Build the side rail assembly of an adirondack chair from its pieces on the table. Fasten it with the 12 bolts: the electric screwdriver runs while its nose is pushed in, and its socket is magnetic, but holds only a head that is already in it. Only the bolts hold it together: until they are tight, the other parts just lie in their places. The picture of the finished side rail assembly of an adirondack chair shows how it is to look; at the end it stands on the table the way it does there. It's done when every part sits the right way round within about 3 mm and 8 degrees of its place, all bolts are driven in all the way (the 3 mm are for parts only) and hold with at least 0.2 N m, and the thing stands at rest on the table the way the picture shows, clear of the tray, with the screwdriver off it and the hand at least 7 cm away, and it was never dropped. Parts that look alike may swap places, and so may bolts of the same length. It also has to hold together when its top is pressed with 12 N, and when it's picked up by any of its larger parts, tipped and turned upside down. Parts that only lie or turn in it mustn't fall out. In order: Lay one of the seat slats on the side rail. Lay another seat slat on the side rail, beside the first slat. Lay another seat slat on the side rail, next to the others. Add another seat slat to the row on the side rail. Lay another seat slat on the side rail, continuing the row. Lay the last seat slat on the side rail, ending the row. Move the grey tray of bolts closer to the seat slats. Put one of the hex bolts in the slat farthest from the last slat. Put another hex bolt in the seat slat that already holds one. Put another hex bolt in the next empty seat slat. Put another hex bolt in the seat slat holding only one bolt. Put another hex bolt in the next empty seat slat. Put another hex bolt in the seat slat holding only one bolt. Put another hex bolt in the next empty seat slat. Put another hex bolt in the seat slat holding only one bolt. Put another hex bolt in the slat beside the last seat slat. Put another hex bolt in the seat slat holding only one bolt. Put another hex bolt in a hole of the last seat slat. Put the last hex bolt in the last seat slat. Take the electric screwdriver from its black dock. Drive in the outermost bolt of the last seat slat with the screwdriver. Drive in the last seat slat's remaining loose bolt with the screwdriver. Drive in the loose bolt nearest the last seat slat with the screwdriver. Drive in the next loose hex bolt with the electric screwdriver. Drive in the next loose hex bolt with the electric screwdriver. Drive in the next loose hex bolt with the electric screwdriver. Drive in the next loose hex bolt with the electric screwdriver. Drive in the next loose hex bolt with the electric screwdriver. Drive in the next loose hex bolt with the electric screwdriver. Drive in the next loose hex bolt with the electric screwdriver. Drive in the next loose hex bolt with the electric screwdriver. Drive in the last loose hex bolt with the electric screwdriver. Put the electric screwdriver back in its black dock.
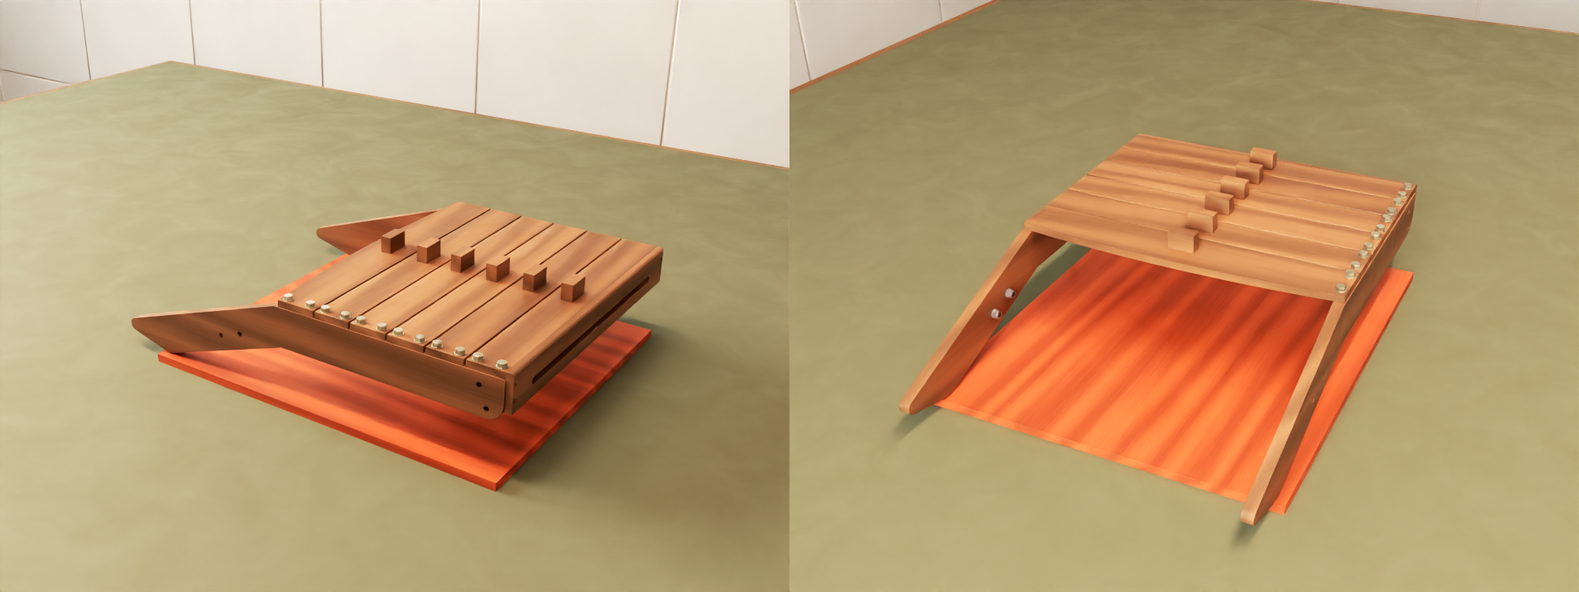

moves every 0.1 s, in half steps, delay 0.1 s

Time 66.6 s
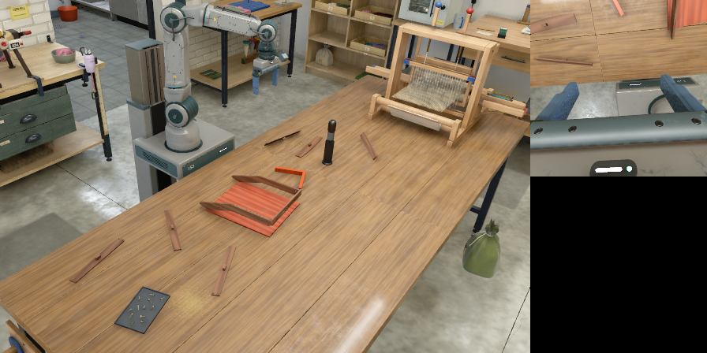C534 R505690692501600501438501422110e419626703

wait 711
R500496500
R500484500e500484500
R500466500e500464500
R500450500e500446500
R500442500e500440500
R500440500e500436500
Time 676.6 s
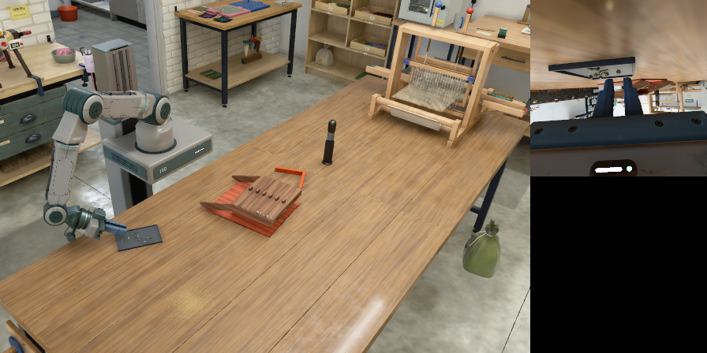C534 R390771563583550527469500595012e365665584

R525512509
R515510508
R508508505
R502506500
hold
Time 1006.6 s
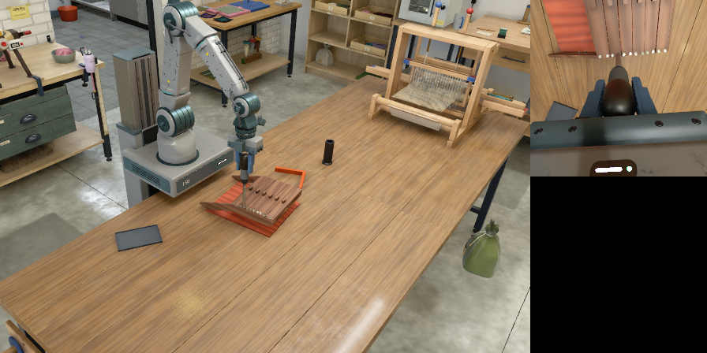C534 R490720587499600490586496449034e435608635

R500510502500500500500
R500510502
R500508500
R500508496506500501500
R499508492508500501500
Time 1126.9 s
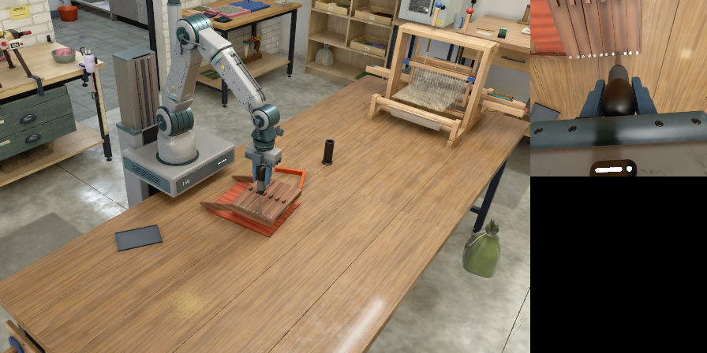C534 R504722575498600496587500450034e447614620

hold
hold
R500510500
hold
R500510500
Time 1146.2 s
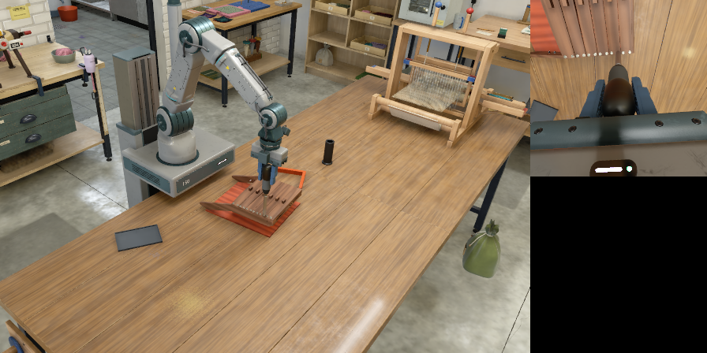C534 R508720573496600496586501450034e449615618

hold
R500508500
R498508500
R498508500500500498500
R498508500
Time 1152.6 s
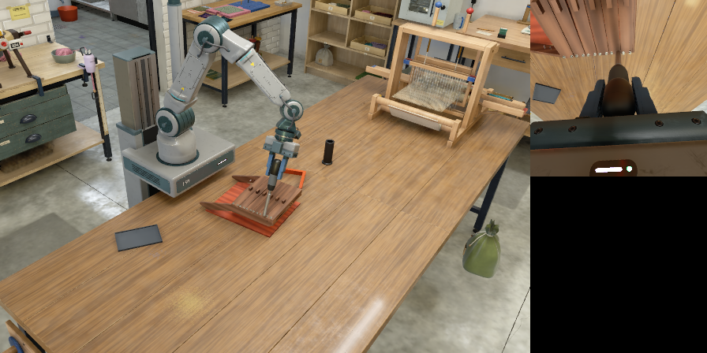C534 R514723585478590462587500450034e460617626

R488476479517500490500
R485480472521502486500
R481484468525502486500
R481490468526500484500
R483494468523500486500
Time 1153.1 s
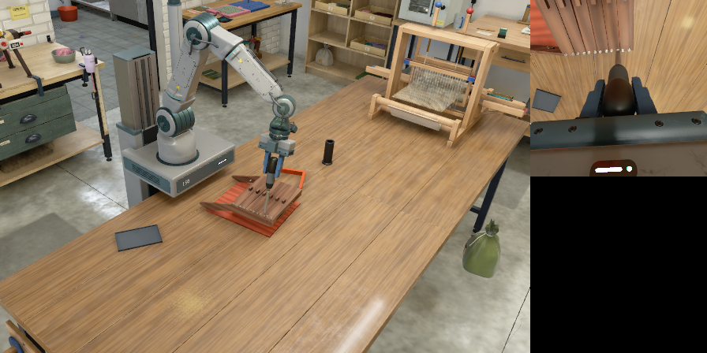C534 R511718580487596477586500449034e452614624

R485496472521500486500
R486498477519500488500
R488500483515500491500
hold
hold
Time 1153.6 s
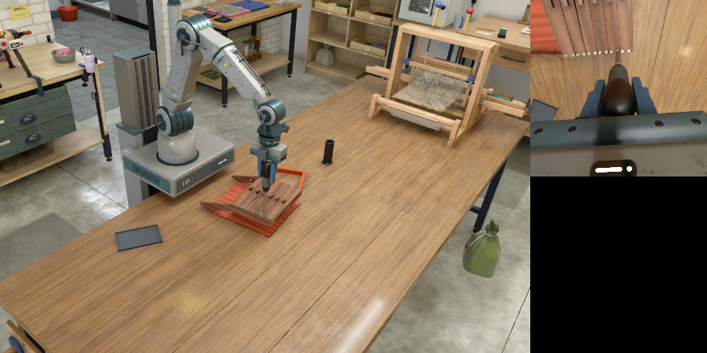C534 R508718573498600495586499449034e447614619

hold
hold
hold
R500498500
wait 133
R502498498
R504500498
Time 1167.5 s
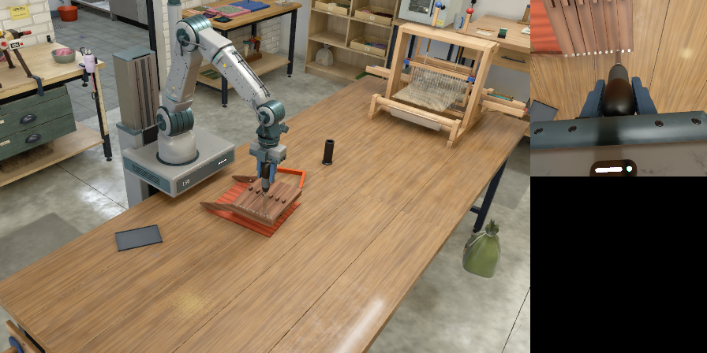C534 R508718573498600496586500449034e447614618

R508502497
R509502495
R509500495
R506500497
hold
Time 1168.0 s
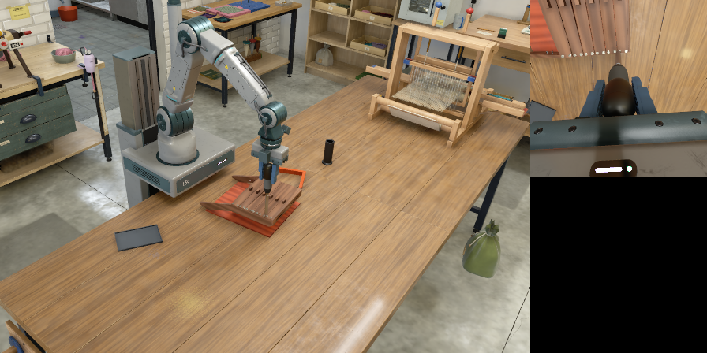C534 R509718571498600496586500449034e448615617

hold
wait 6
R500502500
R502506500
R502510500
R500512500
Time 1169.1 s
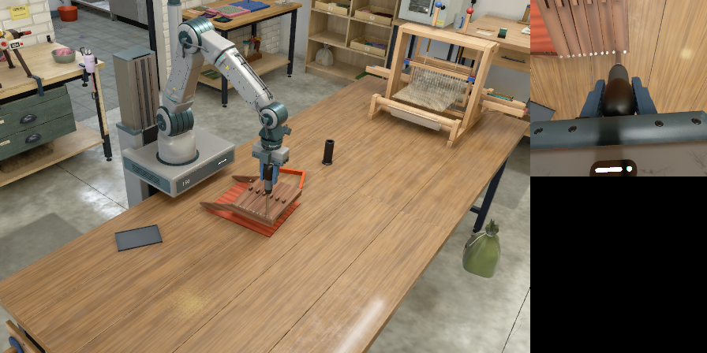C534 R510720571498600496586500449034e449615616

R498512500
R500514500
R500510500
hold
R500508502
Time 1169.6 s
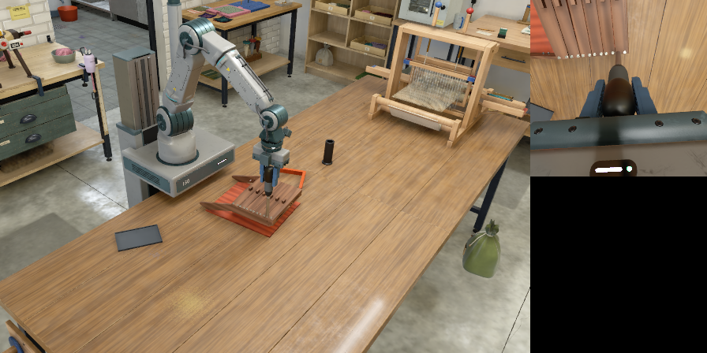C534 R510721571498600495586500449034e450616616

R500510502
hold
R500510500
hold
R500510500
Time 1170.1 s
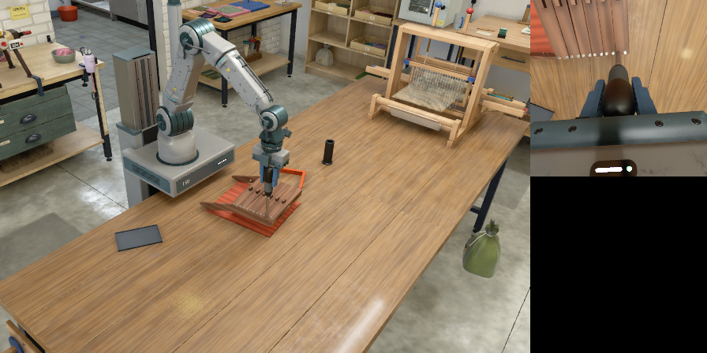C534 R510721571498600496586500449034e450616616

hold
hold
R500510500
hold
hold
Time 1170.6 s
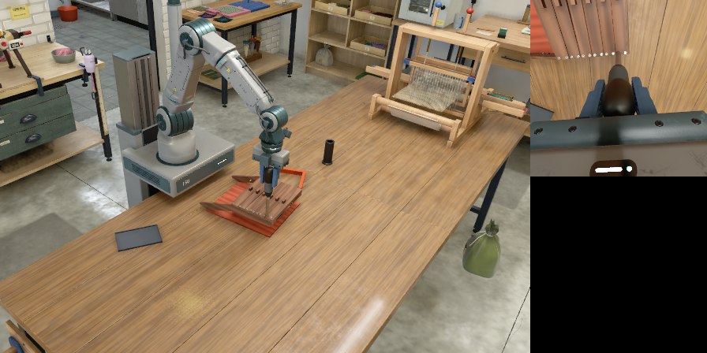C534 R510722571498600496586500449034e450616615

hold
R500510500
hold
R500510500
hold
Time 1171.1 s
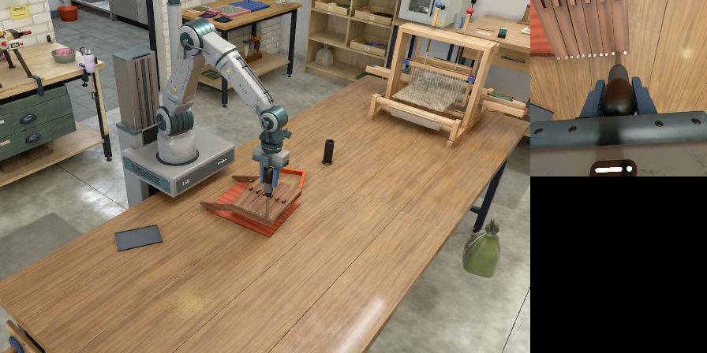C534 R510722571498600496586500449034e450616615

R500510500
hold
R500510500
hold
R500510500
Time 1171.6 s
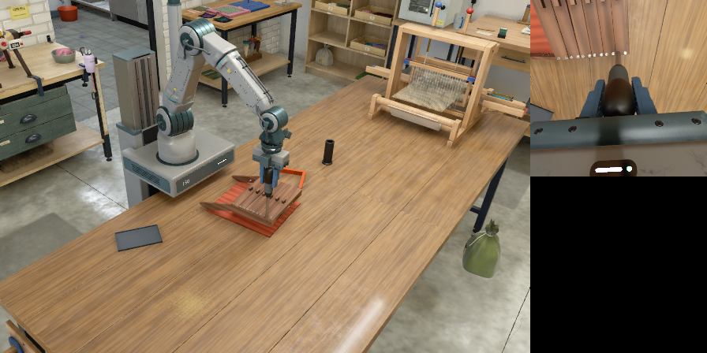C534 R510722571498600496586500449034e450616615

hold
R500512500
hold
R500510500
hold
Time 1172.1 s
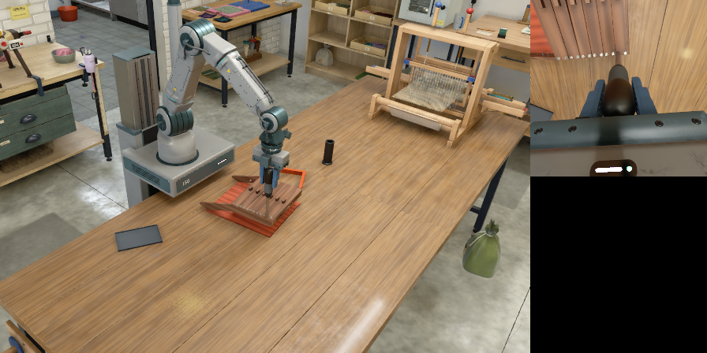C534 R510722571498600496586500449034e451616615

hold
R500510500
hold
R500510500
R500512500
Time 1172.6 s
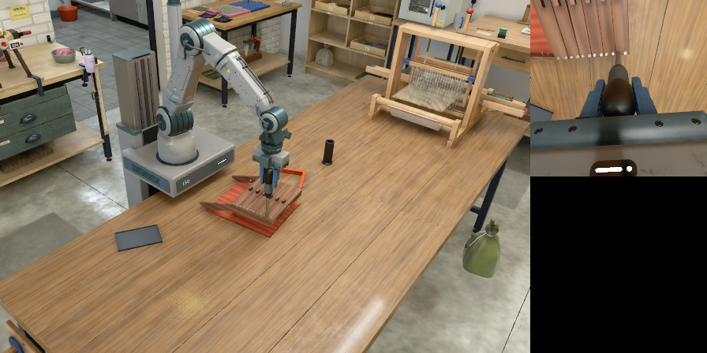C534 R510723571498600496587500450034e451616615

hold
R500510500
hold
hold
hold
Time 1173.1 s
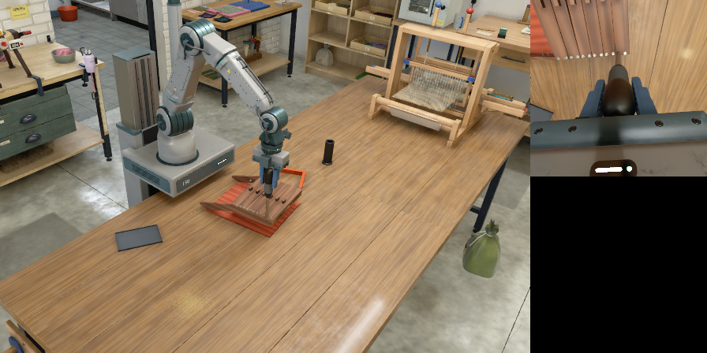C534 R510723571498600496586500449034e451616615

hold
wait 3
R500506500
R500500502
R502498504498500502500
R503500508494500503500
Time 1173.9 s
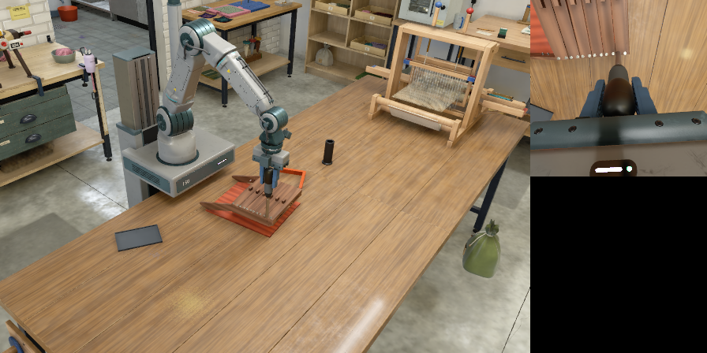C534 R510722571498600495586500449034e450616616

R507504513491500505500
R509504515487500507500
R510504519485500509500
R512504521485500509500
R512506519485500509500
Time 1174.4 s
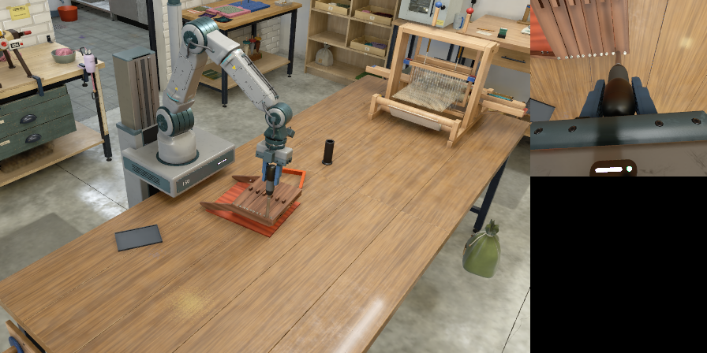C534 R512722575492599486586500450034e453616619

R512508519485500511500
R512508519483500510500
R510508519485500509500
R508510517487500509500
R509510515487500507500
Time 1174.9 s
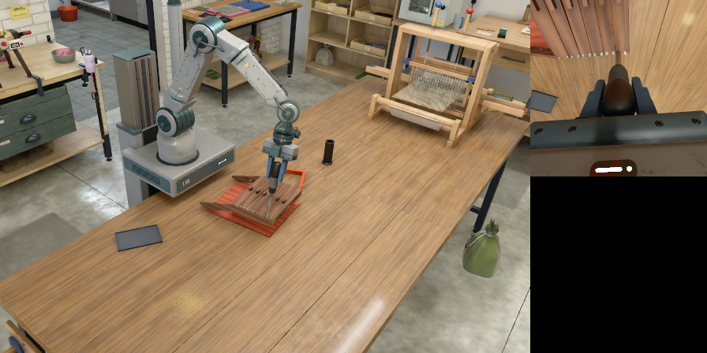C534 R515723580484594472586500449034e458616623

R507508515489498507500
R505506511491498505500
R503506506494500503500
R504504504496500504500
R502498502498500502500
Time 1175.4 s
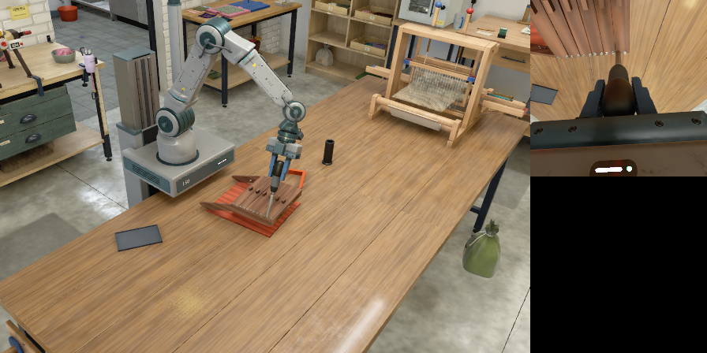C534 R517724583479590462586499450034e462618626

R500492500
R496484498504500496500
R495478491509500495500
R490476483515500491500
R488478475519500488500
